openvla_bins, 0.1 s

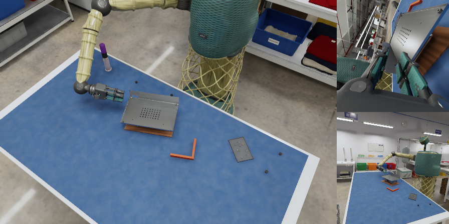R -282 -94 1571, 97 22 11, -23 62 75, 27. Base. Camera 2132, -1 -59 -81

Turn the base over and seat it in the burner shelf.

125 134 134 131 141 126 62 128 128 128
